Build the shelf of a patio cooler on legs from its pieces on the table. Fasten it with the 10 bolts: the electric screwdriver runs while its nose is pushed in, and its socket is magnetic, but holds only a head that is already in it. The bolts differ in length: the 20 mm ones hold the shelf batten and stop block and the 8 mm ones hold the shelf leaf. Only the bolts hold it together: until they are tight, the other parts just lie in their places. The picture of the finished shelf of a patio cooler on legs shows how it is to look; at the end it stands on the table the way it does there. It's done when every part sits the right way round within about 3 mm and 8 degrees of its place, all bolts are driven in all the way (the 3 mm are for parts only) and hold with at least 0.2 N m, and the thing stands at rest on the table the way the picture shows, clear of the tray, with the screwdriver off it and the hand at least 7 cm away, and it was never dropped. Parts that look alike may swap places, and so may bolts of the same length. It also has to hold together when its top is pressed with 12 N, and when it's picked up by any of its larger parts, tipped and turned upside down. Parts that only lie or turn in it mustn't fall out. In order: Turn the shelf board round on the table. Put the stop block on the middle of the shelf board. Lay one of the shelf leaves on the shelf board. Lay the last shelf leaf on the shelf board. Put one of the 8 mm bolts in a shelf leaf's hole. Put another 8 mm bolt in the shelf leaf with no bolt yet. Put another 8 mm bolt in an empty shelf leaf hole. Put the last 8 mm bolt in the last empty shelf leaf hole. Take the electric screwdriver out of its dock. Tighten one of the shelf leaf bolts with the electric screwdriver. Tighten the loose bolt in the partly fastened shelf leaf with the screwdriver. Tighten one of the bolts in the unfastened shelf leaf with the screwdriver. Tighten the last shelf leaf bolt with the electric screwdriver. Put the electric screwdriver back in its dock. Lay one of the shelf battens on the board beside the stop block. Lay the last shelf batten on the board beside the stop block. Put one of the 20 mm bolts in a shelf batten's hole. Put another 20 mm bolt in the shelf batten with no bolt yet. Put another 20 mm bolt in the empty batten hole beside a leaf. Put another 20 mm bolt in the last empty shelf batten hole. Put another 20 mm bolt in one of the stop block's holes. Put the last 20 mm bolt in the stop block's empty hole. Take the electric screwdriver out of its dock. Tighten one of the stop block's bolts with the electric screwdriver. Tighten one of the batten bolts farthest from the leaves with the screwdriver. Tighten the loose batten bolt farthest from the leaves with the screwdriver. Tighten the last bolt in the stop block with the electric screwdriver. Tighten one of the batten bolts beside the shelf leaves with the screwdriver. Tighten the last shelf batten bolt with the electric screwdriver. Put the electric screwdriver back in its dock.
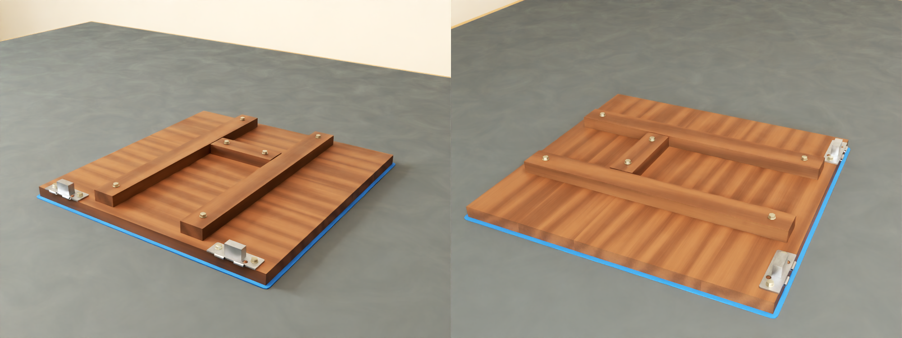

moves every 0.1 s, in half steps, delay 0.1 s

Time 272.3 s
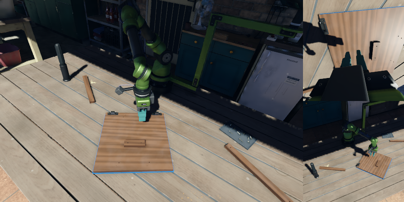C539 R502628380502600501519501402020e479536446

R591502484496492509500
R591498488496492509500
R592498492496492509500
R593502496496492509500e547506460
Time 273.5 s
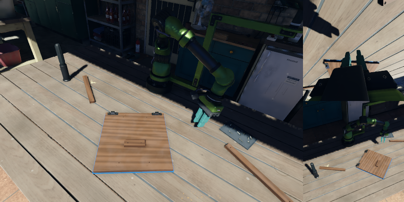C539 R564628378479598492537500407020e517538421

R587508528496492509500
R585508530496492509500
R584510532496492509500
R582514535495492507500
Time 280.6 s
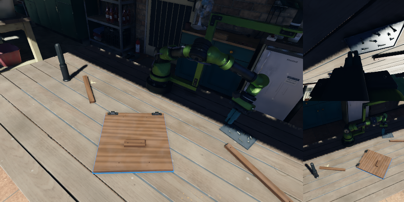C539 R605640395465591478553499415006e551559412

R420484477500504500500
R418488475500504500500
R417490472500504502500e429480500
R417492470500504502500
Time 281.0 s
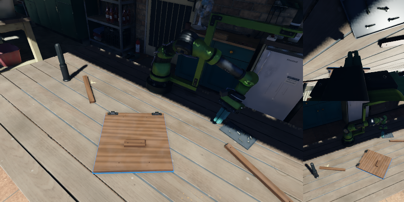C539 R586636390464591478550499413006e536552411

R415494470500504500500
R411494471500504500500
R409496473e429486514
R409500473500504502500
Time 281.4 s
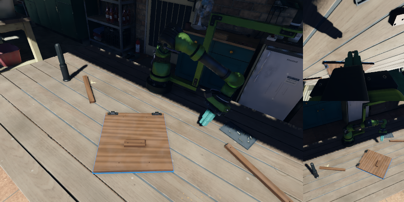C539 R567634383463591480548500412006e520548412

R409502473
R411504475500504500500
R413506474500504500500e441496520
R416508476
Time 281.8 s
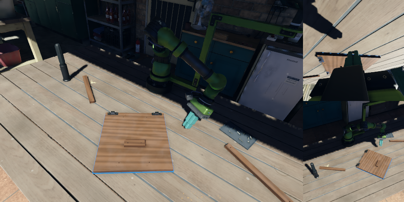C539 R547635378463591481545500411006e506545417

R418512477500504500500
R420518479
R425522480500504502500e458510512
R440522483
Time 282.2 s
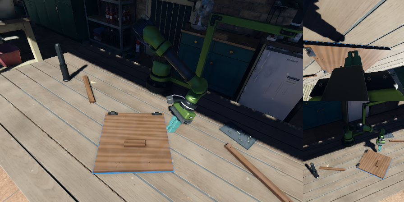C539 R531637373462591482543500410006e495545421

R455522487498502500500
R476518491
R493512497
R500508500
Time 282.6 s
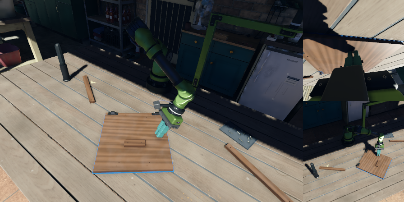C539 R518642370462591482541499409006e490548422

hold
R500502498
hold
hold
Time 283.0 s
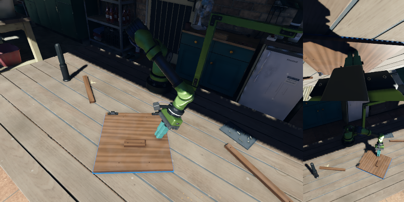C539 R518643369462590482541499409006e490549421

hold
hold
hold
hold
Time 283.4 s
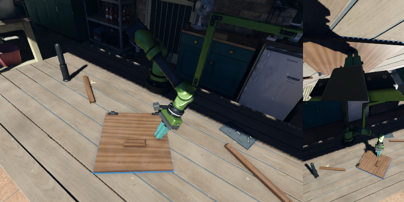C539 R518643369462590482541499409006e490549421

hold
hold
R500500500500500500515
R500500500500500500508
hold
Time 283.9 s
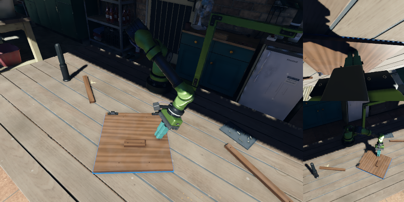C539 R518643369462590482541499409006e490549421

hold
hold
hold
hold
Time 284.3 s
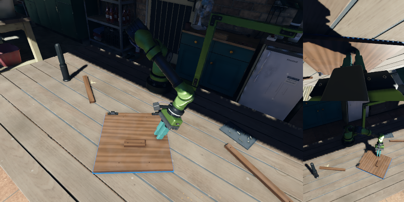C539 R518643369461590482541499409014e490549421

hold
hold
hold
hold
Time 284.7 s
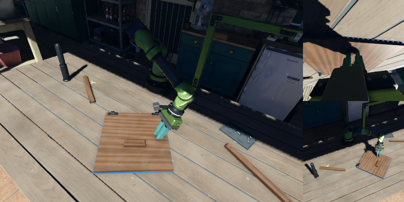C539 R518643369462590482541499409014e490549421

hold
hold
hold
hold
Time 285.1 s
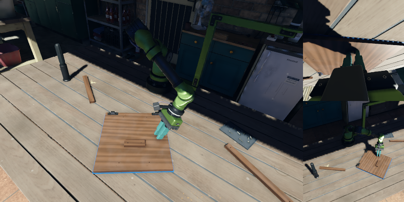C539 R518643369462590482541499409014e490549421

hold
hold
hold
hold
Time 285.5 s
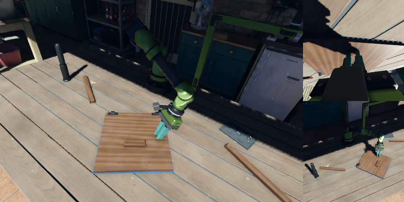C539 R518643369462590482541499409014e490549421

hold
hold
hold
hold
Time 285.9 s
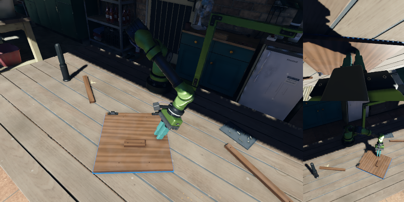C539 R518643369462590482541499409014e490549421

hold
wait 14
R500498500
R500492500500500502506
R500486500497500507500
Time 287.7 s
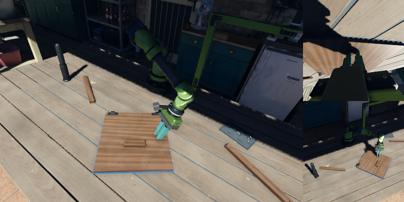C539 R518643369462590482541499409014e490549421

R500484500494500513500
R500480500492498520500
R500478502489498525500
R502482502487498527500
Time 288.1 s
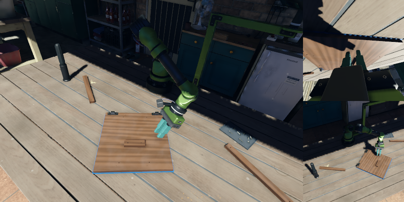C539 R518639369453586478542500409020e495545421

R500484502487500527500e546494487
R501486504487500527500
R501490504485498529500
R503492504485498527500
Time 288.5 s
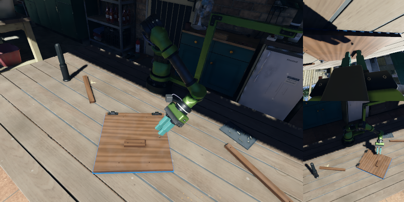C539 R518636370437572470543500410020e505543419

R503494504487500525500
R501500504490500522500
R500506502492500520500
R500508500494500513500
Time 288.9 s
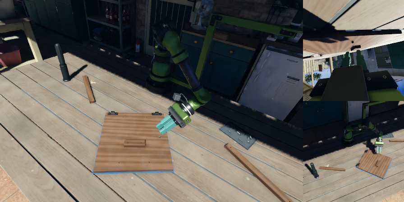C539 R519635371426557464543499410020e516545415

R500506500497500507500
hold
R500502500
hold
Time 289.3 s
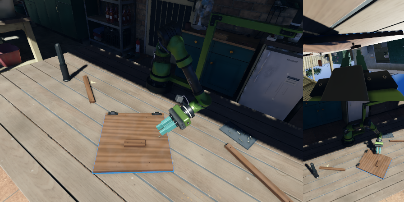C539 R519636371421549462544500410020e520547413

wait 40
R500500500500500500492
R500504498500498500500
R502508498
R501514496
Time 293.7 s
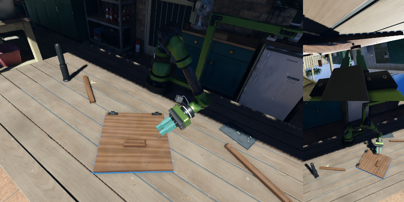C539 R519636371422549461544500410020e520547413

R501520496500498500500e497518486
R501520496
R502516498
R502510500
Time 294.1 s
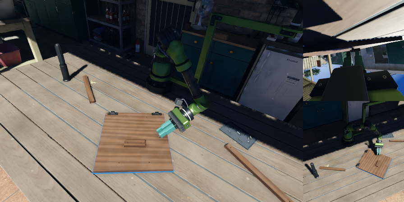C539 R519640370422549461545500411012e520550411

R500506500
R500504500
hold
R500502500500500500488
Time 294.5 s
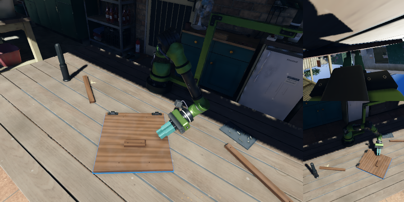C539 R519642370422549461545500411012e520551410

hold
hold
hold
hold
hold
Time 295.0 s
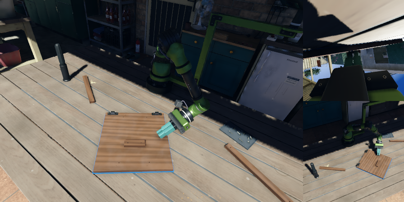C539 R519642370422548461545500411006e521552410

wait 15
R500498500
R500492500
R498484502501500496500
R497478507504500491500
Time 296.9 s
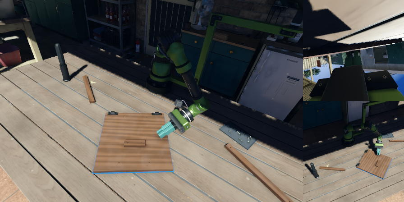C539 R519641370422549460545500411006e520551410

R496476511509502484500
R497474515512502479500
R494476522513502475500
R493482528515504471500e435470543
